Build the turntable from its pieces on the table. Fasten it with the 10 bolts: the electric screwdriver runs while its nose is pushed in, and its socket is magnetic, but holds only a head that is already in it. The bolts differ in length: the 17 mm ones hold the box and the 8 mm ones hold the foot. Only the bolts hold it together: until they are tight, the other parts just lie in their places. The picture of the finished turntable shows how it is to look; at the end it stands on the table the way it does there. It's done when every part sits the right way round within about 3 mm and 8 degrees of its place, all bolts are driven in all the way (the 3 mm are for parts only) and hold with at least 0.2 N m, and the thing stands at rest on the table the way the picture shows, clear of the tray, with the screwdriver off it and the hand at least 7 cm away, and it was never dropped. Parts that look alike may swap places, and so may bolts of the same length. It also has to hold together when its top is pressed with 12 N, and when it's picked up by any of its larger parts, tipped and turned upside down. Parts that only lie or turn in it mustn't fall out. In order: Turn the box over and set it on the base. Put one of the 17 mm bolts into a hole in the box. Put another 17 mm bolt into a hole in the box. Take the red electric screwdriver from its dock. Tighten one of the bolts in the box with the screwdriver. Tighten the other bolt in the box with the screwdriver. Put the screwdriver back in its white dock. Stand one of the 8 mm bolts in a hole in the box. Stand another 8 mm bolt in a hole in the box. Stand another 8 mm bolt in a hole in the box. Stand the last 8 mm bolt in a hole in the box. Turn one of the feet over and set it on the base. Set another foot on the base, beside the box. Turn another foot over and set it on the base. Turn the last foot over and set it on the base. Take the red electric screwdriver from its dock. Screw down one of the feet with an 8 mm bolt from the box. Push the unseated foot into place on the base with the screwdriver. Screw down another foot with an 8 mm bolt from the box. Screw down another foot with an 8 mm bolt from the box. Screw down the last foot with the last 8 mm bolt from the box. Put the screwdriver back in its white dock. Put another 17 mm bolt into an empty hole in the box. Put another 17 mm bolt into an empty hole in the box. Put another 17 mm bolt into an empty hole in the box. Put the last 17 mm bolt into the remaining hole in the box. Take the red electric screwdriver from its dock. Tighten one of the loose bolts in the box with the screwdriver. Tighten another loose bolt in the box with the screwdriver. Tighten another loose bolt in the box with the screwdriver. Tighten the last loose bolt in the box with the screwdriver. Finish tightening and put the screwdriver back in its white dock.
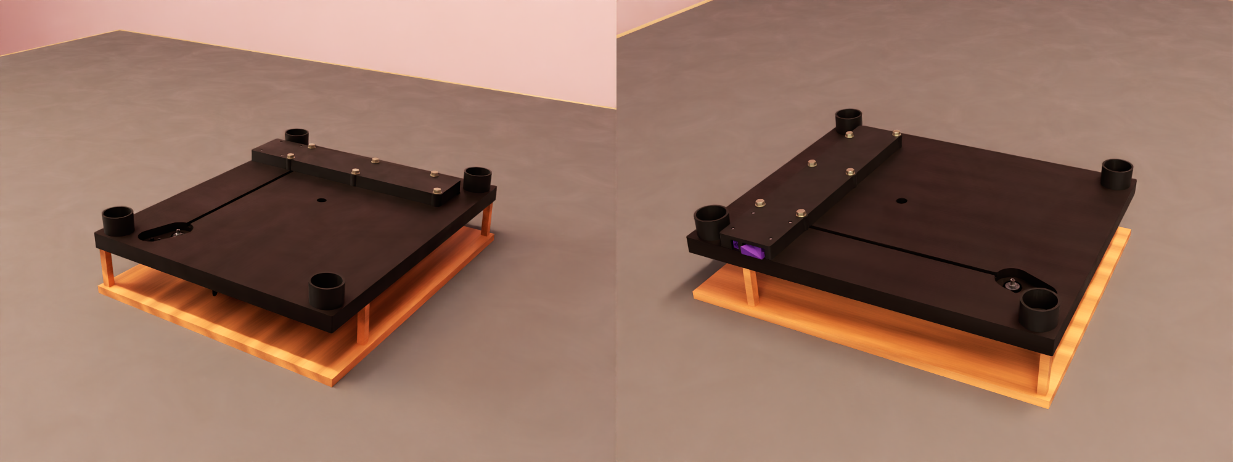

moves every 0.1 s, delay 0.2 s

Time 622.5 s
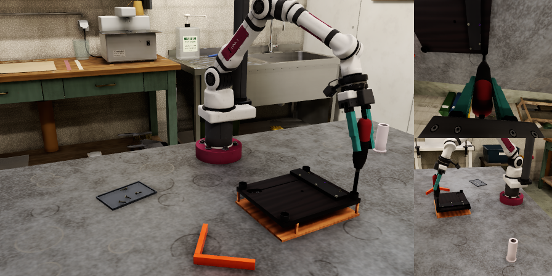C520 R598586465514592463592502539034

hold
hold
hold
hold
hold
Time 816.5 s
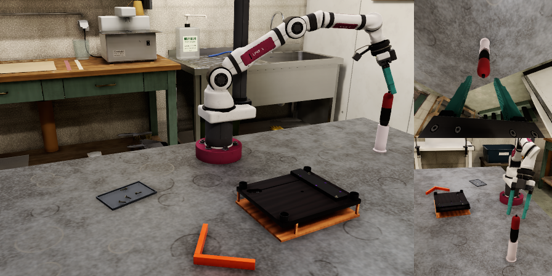C520 R668574582538592487529502596052

R497492472500500500497
R495500461500500501500
R493505454500501501500
R490507451500501501500
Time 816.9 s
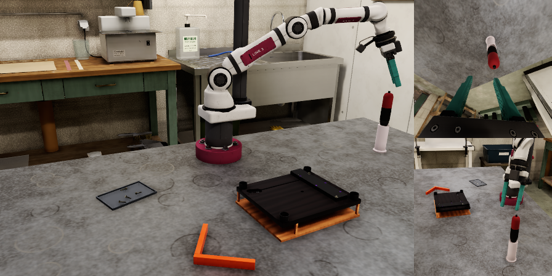C520 R668568572537592487529502596049

R487509450500501501500
R486509451500501501500
R485509451500501502497
R483509452
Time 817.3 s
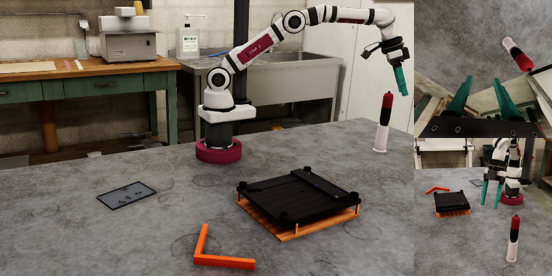C520 R663571551536593487530501595049

R481508454500501501495
R479508455500501501500
R477508454499501502500
R476507455499501502500
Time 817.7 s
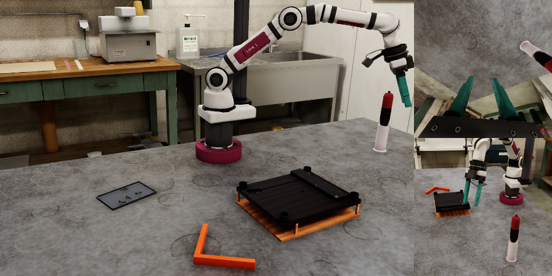C520 R657575532534593488531501595044

R475508457500501502500
R473509458
R471509459500501501496
R470509460500501502500
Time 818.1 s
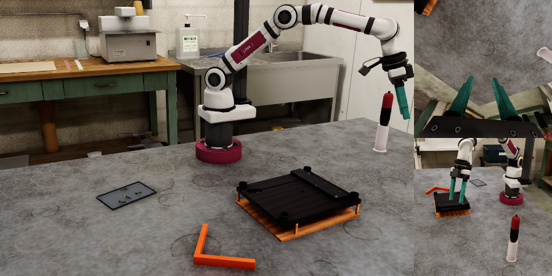C520 R645579510532594488532501595044

R468509461500501502500
R466509463
R464509464499501502500
R463509466
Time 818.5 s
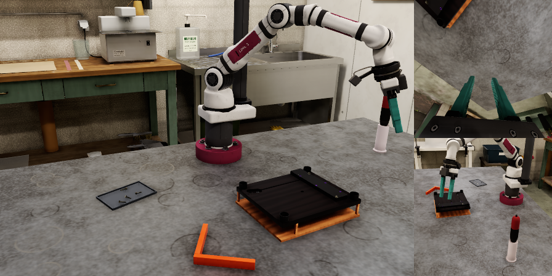C520 R631583493531594488533501594040

R462510467500501502497
R461510468500501502500
R459509470500502502495
R458508471
